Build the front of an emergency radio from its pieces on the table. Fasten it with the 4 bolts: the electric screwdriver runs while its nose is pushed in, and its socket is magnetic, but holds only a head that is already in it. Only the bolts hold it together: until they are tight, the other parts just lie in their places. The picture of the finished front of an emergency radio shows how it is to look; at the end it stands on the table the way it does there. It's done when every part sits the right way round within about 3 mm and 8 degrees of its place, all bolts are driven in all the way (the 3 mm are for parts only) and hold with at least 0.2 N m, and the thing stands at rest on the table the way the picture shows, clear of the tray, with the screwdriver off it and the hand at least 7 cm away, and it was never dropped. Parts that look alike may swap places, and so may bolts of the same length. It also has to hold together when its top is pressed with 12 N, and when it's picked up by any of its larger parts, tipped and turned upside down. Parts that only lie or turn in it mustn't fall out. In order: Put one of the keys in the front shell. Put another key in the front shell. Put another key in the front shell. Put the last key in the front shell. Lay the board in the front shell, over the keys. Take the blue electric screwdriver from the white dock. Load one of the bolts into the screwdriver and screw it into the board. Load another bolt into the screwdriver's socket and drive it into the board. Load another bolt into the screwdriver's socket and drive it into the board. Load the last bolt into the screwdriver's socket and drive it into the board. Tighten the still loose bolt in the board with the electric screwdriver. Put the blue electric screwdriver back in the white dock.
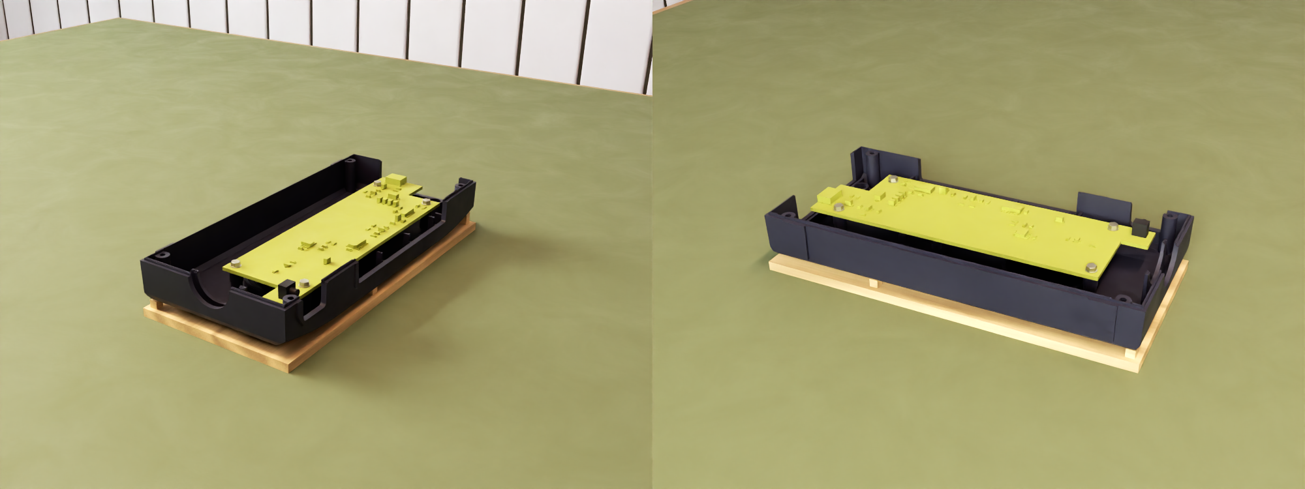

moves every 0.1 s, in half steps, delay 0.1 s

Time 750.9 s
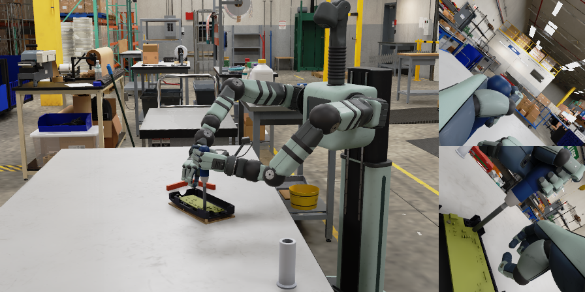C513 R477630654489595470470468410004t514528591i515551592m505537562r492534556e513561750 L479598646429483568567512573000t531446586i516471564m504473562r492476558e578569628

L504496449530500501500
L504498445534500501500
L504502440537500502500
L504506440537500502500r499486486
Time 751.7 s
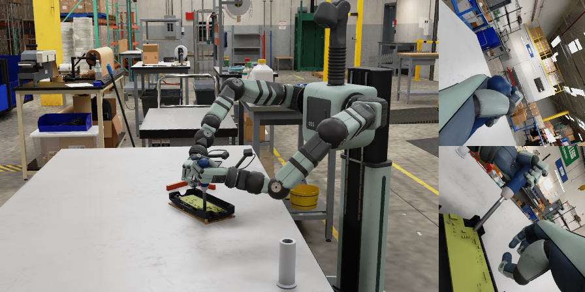C513 R477631654489595470470468410004t514528591i515551592m505537562r492534556e513560750 L479599624429453553567478571000t530446586i516471564m504473562r493476558e583579624

L502490499
L501488502
hold
L502494504
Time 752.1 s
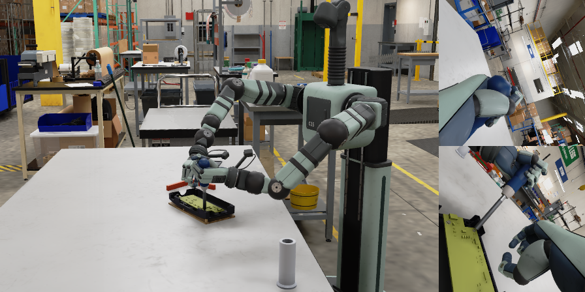C513 R477630654489595470470468410004t514528591i515551592m505537562r492534556e513560750 L479598623429452552567477570000t530446586i516471564m504473562r493476558e583579624

hold
hold
hold
Lm501491483
Li502493478
hold
hold
Li501493478
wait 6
Lt497491495
hold
Lm500491483
hold
hold
hold
hold
hold
Lt497490493
hold
Li500493478
hold
hold
Li501493478
Lt498491494
hold
hold
Lm500490484
Lr499486487
hold
hold
Lr498486487
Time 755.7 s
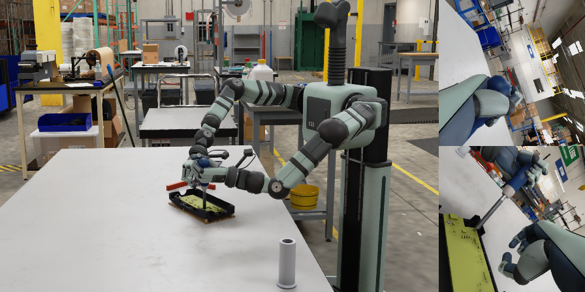C513 R477631654489595470470468410004t514528591i515551592m505537562r492534556e513560750 L479597623429452552567477570000t530446586i516471564m504473562r493476558e583579623

hold
hold
hold
hold
hold
hold
hold
Lr499486486
Lt499491494i502493478
hold
hold
Lm501490484
Li501493478
hold
hold
hold
hold
hold
Lt497491494
hold
hold
hold
Li500493478
Lm500490484
hold
hold
Li501493478
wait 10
Lr498486486
hold
hold
hold
hold
hold
hold
Rt500500499i500499502
Rt501504494i499498507
Rt502508486i499495512
Rt502508483i500489510 Li502493478
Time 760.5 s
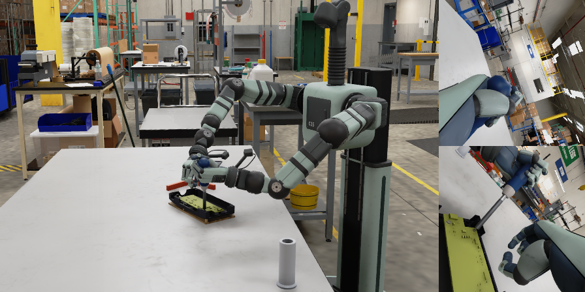C513 R477631654489595470470468410001t515530588i514551597m505537562r492534556e513560750 L479597623429452552567477570000t530446586i516471564m505473562r492476558e583579623

Rt502505483i500490505
Rt501502491i501493500
Rt501501495i500496499 Li501493478
Rt501501497
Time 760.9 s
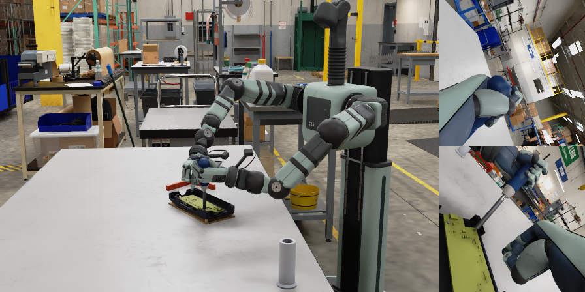C513 R477631654489595470470468410000t517537570i515540605m505537562r492534556e513560750 L479597623429452552567477570000t530446586i517471564m505473562r492476558e583579623

Rt500500498
Rt500500498
Rt500500499
Lr499486487
R502498508
R504496518 L502492504
R506494535502500499500 L502490504
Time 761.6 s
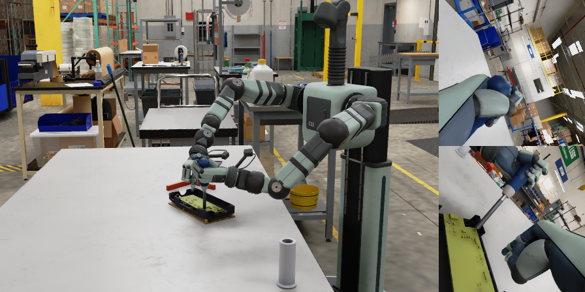C513 R477631654489595470470468410000t517537568i514540605m505537562r492534556e513560750 L479597623429452552567477570000t530446586i517471564m505473562r493476558e583579623

R506494557e486486545 L502490504
R505494578504500498500 L503488505
R508494594505500497500 L503484510497500499500
R510494602505498497500 L503482510496500500500
